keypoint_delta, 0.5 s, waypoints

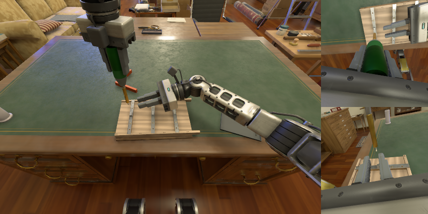R -70 358 323, -96 20 -19, -20 -2 98, 19. L -118 213 320, 0 100 -2, 95 0 -31, 37. Base. Head 0 50. Camera 466, 0 77 64, 100 0 0

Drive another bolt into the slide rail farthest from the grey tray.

R576479508533564483523557470 L497526536465499511536499488 E500500
